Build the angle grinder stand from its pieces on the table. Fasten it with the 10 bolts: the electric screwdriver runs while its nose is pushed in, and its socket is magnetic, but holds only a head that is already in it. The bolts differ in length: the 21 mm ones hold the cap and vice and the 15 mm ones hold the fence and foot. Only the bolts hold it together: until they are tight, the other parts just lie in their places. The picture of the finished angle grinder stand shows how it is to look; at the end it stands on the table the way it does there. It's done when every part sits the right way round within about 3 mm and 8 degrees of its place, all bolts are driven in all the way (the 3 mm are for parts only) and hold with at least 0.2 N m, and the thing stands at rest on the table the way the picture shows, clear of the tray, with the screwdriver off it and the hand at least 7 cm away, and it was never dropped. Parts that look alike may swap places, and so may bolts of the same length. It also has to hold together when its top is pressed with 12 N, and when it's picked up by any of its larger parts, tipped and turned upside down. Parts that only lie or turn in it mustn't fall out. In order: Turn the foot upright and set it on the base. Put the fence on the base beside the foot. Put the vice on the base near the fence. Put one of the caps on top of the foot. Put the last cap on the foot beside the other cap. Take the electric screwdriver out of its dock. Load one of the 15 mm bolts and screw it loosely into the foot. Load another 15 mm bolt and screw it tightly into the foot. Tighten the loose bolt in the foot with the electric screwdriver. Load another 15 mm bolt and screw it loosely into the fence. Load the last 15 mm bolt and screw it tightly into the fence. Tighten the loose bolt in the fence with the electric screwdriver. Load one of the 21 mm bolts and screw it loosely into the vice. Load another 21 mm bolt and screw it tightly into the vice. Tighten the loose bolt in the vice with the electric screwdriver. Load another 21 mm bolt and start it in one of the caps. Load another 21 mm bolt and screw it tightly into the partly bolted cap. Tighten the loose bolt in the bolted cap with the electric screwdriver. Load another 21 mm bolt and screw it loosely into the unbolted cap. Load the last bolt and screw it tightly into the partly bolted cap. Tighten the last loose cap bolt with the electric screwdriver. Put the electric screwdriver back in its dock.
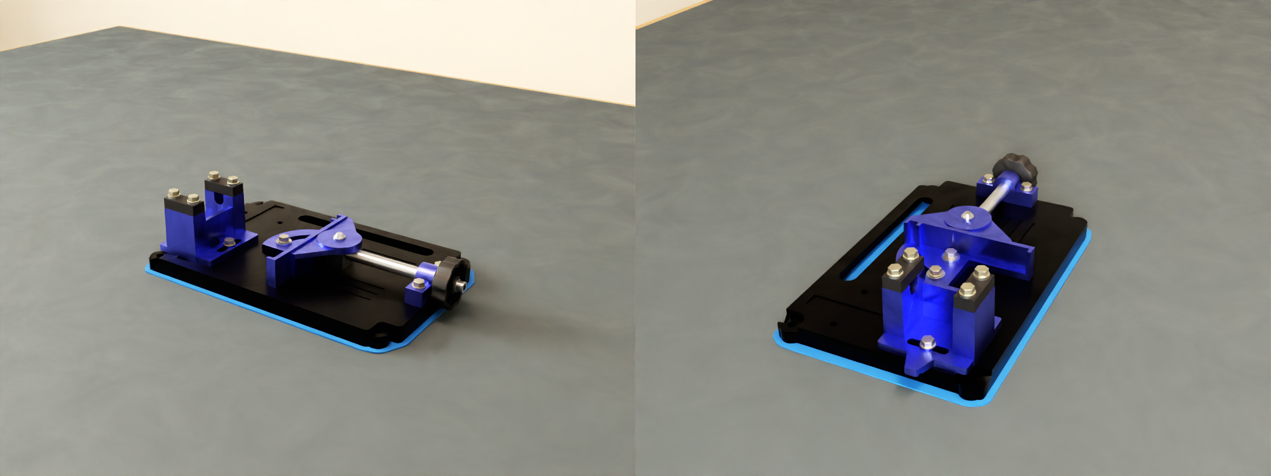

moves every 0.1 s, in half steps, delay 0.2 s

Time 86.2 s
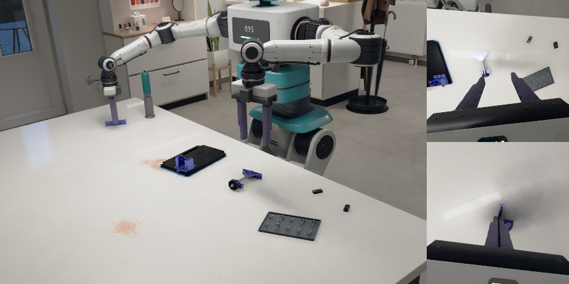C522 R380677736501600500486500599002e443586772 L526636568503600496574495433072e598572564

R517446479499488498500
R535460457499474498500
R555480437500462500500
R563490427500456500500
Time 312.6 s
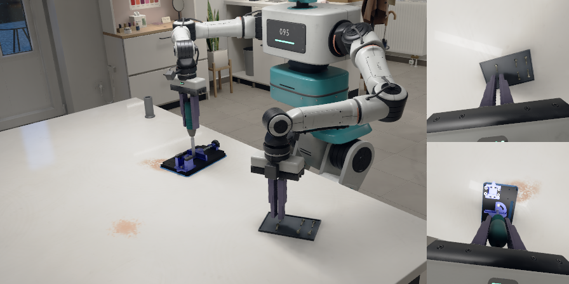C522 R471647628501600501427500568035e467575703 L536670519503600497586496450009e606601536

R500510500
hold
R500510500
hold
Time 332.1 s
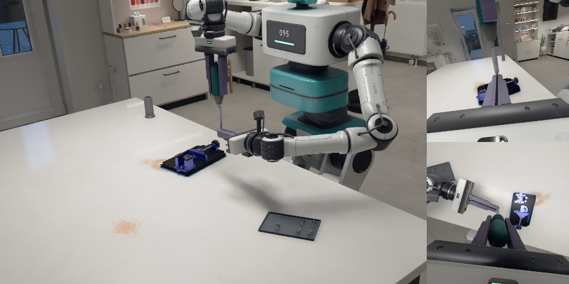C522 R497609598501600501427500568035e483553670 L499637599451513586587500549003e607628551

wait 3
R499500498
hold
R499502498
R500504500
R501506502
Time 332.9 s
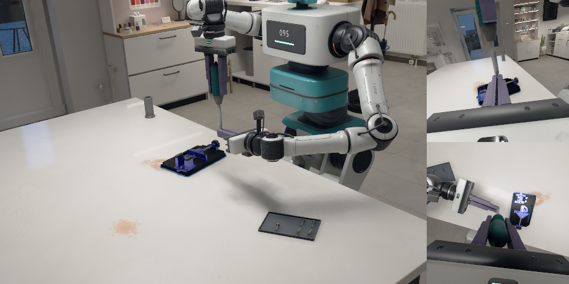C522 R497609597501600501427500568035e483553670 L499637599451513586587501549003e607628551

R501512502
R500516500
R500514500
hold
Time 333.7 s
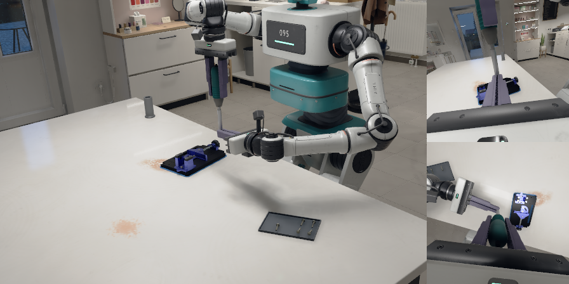C522 R497611598501600501427500568035e483554670 L499637599451514586587500549003e607628551

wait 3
L500500500500500500514
L500500500500500500511
R500500500
hold
hold
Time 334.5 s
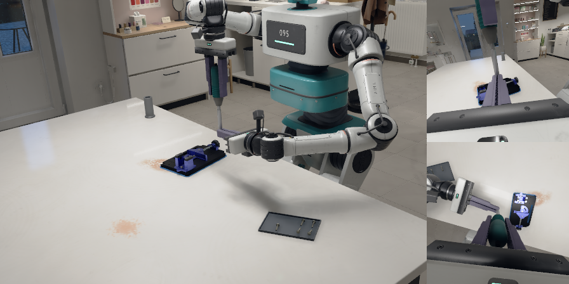C522 R497610598501600501427500568035e483554670 L499637599451514586587500549003e607627551

hold
R503488501
R501470502
R500468513 L506502493
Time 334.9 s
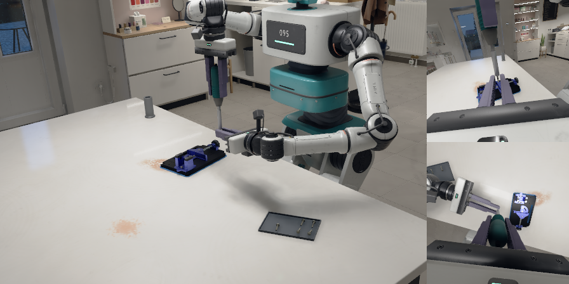C522 R496611598501600501427500568035e483554670 L499637599451513586587501549014e607627551

R494482534 L512500479
R488502554 L522504461501500493500
R484520571e461506569 L533508447500498480500
R482532581 L540514438498494461500
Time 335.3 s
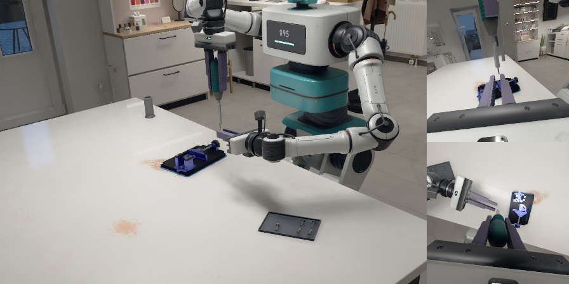C522 R496606601501600501427500568035e482552673 L500637597451513586587501549014e608627550

R482538585 L541524432497488442500
R482540585 L544530429497482431500
R481538584 L544530424495478427500
R481536584 L546530424495472427503
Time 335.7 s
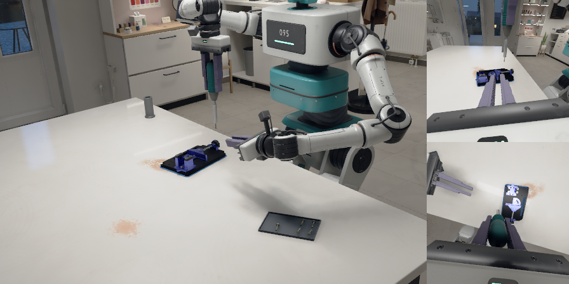C522 R492613618501600500427500568035e473555690 L507640584452528584581477554014e614618544

R482538585 L546530424494466430500
R483538583 L548530423491462434500
R482540576 L548528423490460434500
R487542559 L548528423489456437494
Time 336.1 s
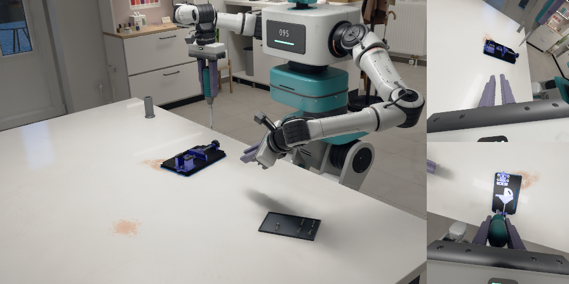C522 R488622636501600500427500568035e468561709 L515646567458555572546444569014e618605538

R493548532 L547526421487450442500
R499546512 L547524421484448446493
R499536503 L549524420481446449500
R500520500 L549524420478442453500
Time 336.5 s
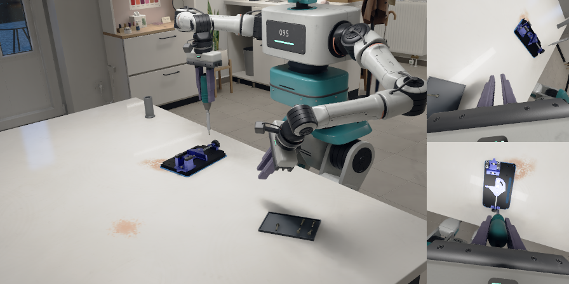C522 R486632649501600500427500568035e468567722 L524653549468578554492441580011e620597535

R500506500 L551524419475440456500
L549522420473438462500
R500498500 L547520421471438467500
L542522430474446472500
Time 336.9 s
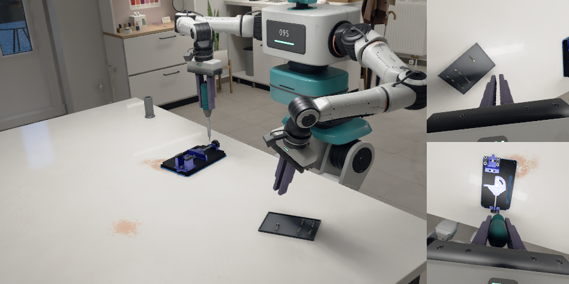C522 R485637649501600501427500568035e468570722 L534659531482594529440466572009e621593534

L533528447478458481500
L520534467484474490500
L509534485493490494500
L503526497
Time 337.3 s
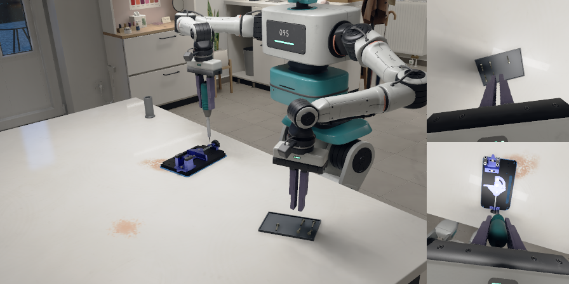C522 R485637649501600501427500568035e468570722 L544665515494600506411492545009e620593534

L501512502500500500500
hold
hold
hold
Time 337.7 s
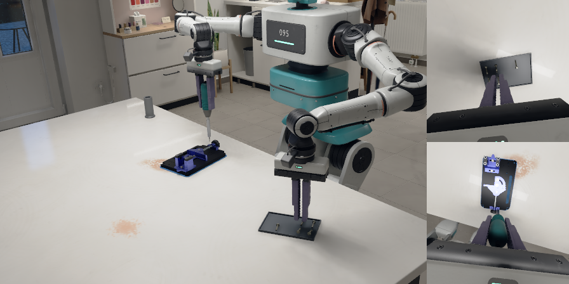C522 R485637649501600501427500568035e468570722 L545670513497600503409496541009e619594534

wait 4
R500500500
R499504498
R499506498
R502508499
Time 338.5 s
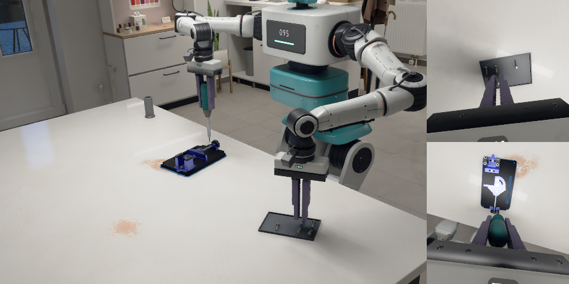C522 R485638649501600501427500568035e468570722 L545670513496600502409496541009e619594534

R502508499e501496502
R500506500498498501500 Le500498500
R500504500
R500504500500500500500
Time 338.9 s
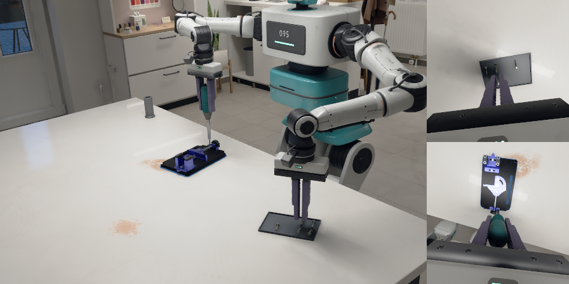C522 R485640649501600501427500568035e468570722 L545670513496600502409496541009e619595534

R500506500
R500504500
R500504500
hold
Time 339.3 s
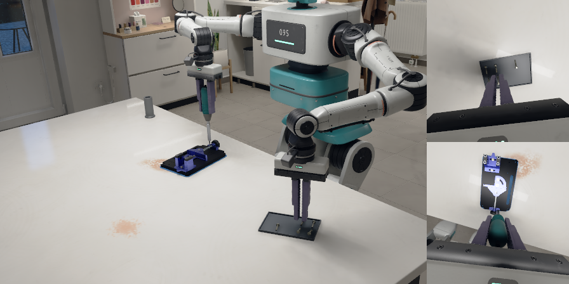C522 R485641649501600501426500568035e468570722 L545670513496600503409496541009e619594534

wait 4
R500496500
hold
R500500500
R500506500
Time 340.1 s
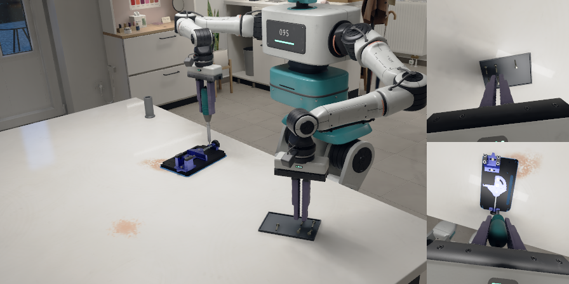C522 R485642649501600501426500568035e468570722 L545670513496600502409496541009e619594534

R500508500
R500508500
R500508500
R500506500
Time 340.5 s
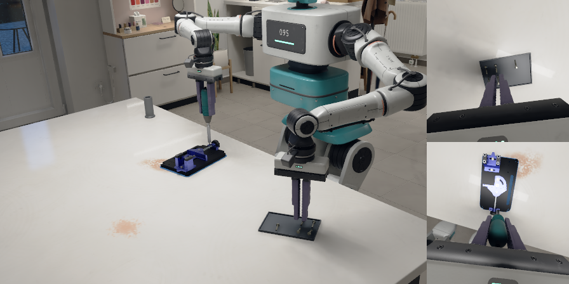C522 R485643649501600501426500568035e468571722 L545670513496600502409496541009e619594534

hold
hold
hold
hold
hold
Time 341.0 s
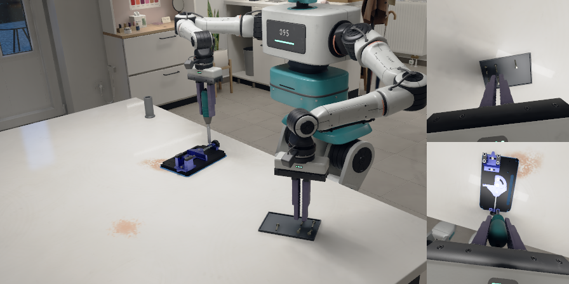C522 R485644649501600501426500568035e468571722 L545670513496600502409496541009e619594534

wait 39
R498502501 L499502498
R496500500 L497504495
R497500497 L497506493
R499500498 L498506490
R504498498 L498506490
R503498501 L498504492498502501500
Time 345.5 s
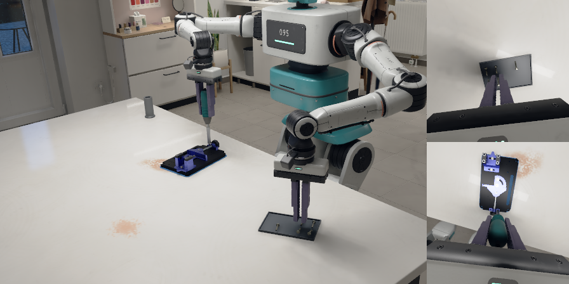C522 R485644649501600501426500568035e468571722 L544671512496600503409496541009e618594534

R502498504 L498504492
R500500504 L498506492
R499498503 L497508493
R496498502 L497508495
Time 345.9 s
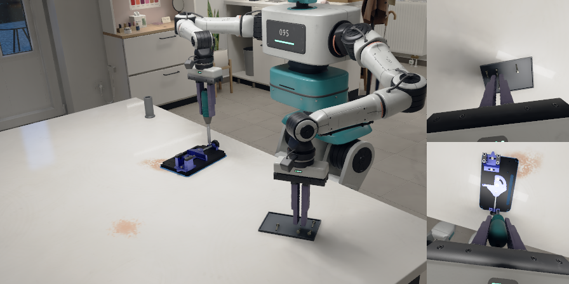C522 R485644649500600500426500568035e468571722 L544672510496600502409496542009e618595534

R495498498 L498508496
R498498496 L499508498
L500508500
R502498499 L500510500
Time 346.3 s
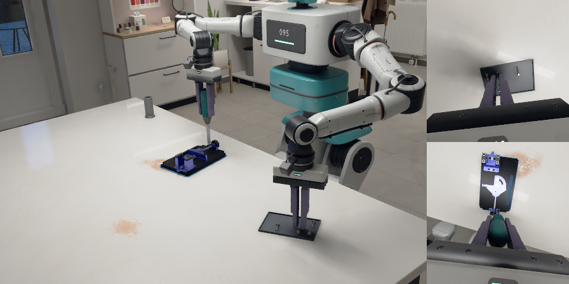C522 R485644649501600501426501568035e468571723 L543674509496600502409496542009e617596534

L500510500
L500510500
R500498500
L500504500
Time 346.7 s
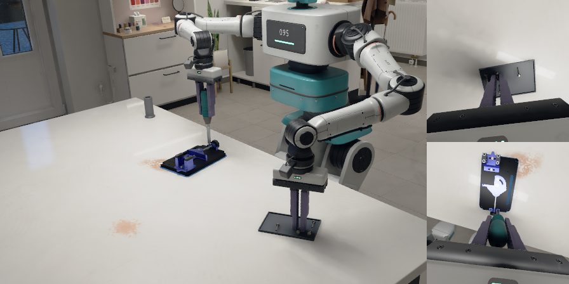C522 R485644649501600501426500568035e468571722 L543676509496600502409496542009e616596535

hold
hold
R500498500
L500502500500500500491
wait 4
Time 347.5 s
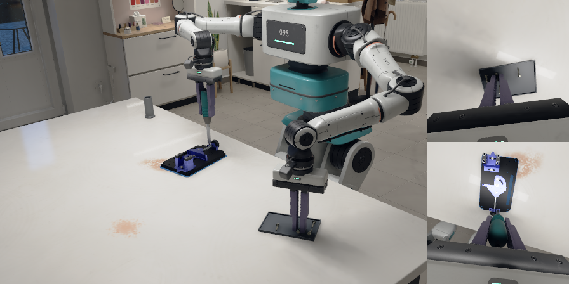C522 R485644649501600501426500568035e468571722 L543676509496600502409496542010e616597535

hold
L501498502
R500502500 L501482502
R500504500 L498466505503504501500
R500508500 L487460524510516507500
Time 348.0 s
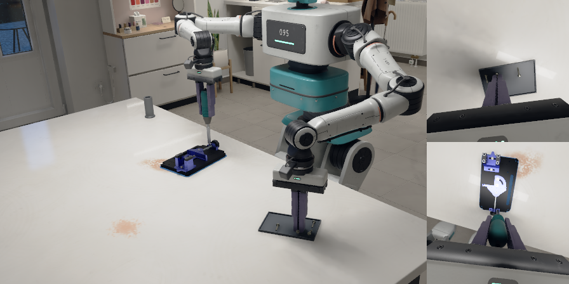C522 R485644649501600501426500568035e468571722 L543676509496600502409496542003e616597535

R500510500 L474462543517530512500
R500510500 L461470564523546520500
R500510500 L453474579526554528500
R500510500 L450476587528558531500
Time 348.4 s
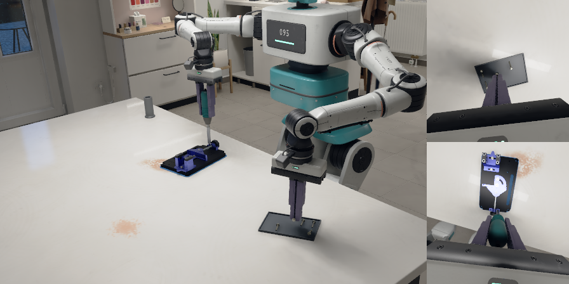C522 R485644649501600501426500568035e468572722 L540668514492599509416489552003e617594534

L449474590526558537500
L449474590523556540500
R500510500 L451470589521554545500
L450470587518552549500
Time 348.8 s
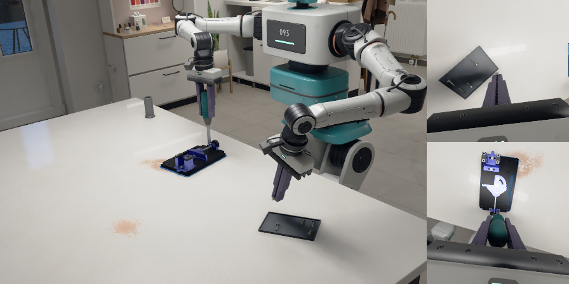C522 R485645649501600501426500568035e468572722 L530662534479592534450460577003e618596535

R500504500 L451472584517550552500
R500490500 L451470584514546555500
R500472500 L451468584513542558500
R500452500 L453468585510540559500
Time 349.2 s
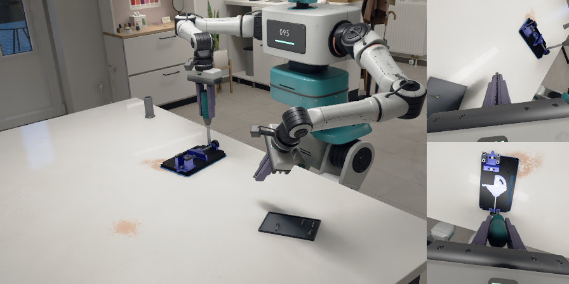C522 R485645649501600501426500568035e468572722 L520655554467575557501440580003e617600536

R503434492 L453468585509536562500e486538513
R506432475 L453468584508532565500
R510434456 L453468579507528567500
R513442437 L455468578505524568500
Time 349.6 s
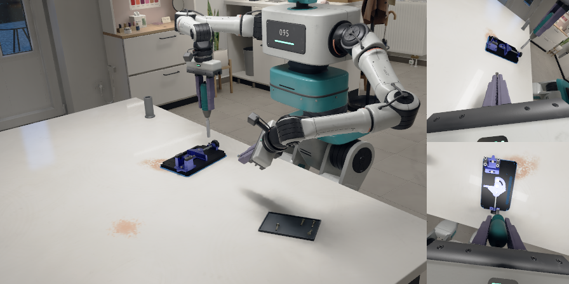C522 R485636649501600500426500568035e468568722 L511647573458553574551446567003e615608539

R515450423 L459470574503518565500
R517454417 L465474562503512554500
R517452417 L472478550502508543500
R517452417 L479484536500504533500
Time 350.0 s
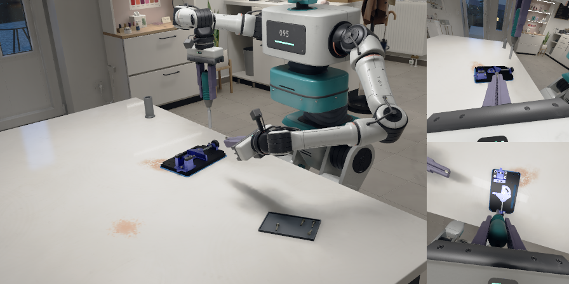C522 R488623636501600501426500568035e468562707 L502640590453527584582478553003e610621545

R518452419 L487490524500502524500
R517454422 L495494513
R514458430 L500498504
R512464440
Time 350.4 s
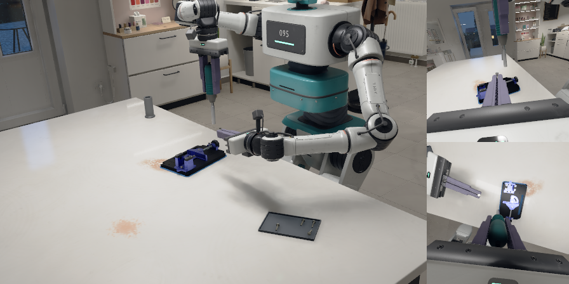C522 R492613618501600501426500568035e473556689 L498637599451513586587500549003e607628551

R510470451
R507478464
R506486475
R503492488
